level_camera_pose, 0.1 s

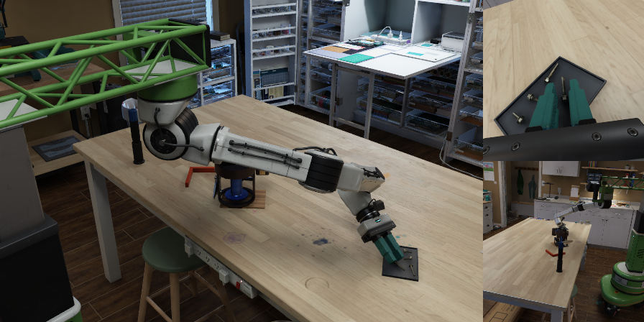R 413 871 1131, 42 53 -74, -87 0 -49, 20. Base. Camera 896, -1 44 90, 100 2 0
R603718533542553426413500451020 B500500500

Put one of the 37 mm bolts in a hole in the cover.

R604718533
